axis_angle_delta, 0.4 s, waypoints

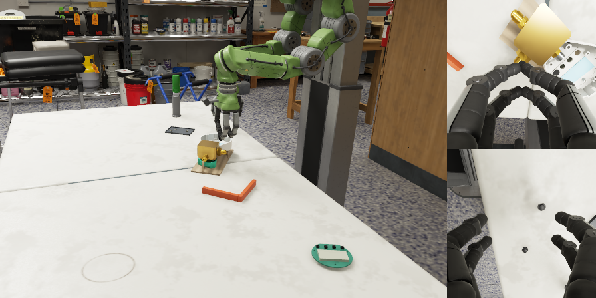R 291 -166 836, 0 0 -100, 100 0 0, 90, tips 18 -53 146, 18 53 146, -18 53 146, -18 -53 146. L 449 221 886, 0 0 -100, 6 -100 0, 0, tips 18 7 147, 18 -9 148, -18 -4 146, -18 7 146. Base. Camera 950 1455 1355, -35 -86 -37, -93 36 3

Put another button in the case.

right position: 0.0 0.0 0.0; rotation: -0.81 -0.52 0.27 0.2; gripper: 9.0; thumb: 0.0 0.0 0.0; index: 0.0 0.1 0.0; middle: 0.0 0.0 0.0; ring: 0.0 0.0 0.0
left position: 0.0 0.0 0.0; gripper: 0.0; thumb: 0.0 -1.3 -0.6; index: 0.0 1.9 -0.9; middle: 0.0 1.4 -0.7; ring: 0.0 -1.3 -0.7
base: 0.1 -9.1 0.0
